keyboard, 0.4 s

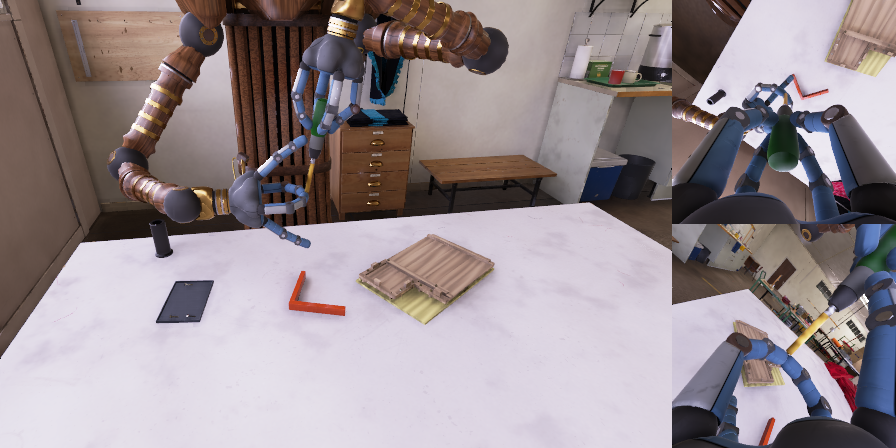R -62 401 872, 98 -1 19, 19 -1 -98, 0, tips 0 -8 163, 133 0 167, 0 7 163, -133 0 167. L -31 233 881, -23 97 -6, 95 24 22, 29, tips 0 25 178, 24 0 178, 0 -24 178, -24 0 178. Base. Camera 629, 1 48 88, 100 -1 0

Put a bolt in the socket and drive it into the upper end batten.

R> a1 f8 L> x15
